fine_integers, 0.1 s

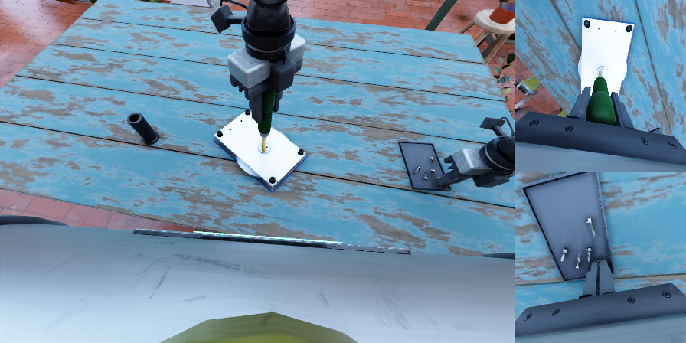R 325 -463 775, 0 0 -100, 3 -100 0, 3. L 376 8 944, 0 -1 -100, 68 -74 1, 34. Base. Head 4 64. Camera 101 5 1228, 44 3 -90, 7 -100 0
32523,-46289,77509,31400,442,68,277,37611,752,94372,29163,11392,-116,3432,0,0,0,703,11180

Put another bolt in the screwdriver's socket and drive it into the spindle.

32534,-46295,77555,31408,441,12,0,37609,816,94061,29142,11374,-143,0,-15,1,4,708,11175
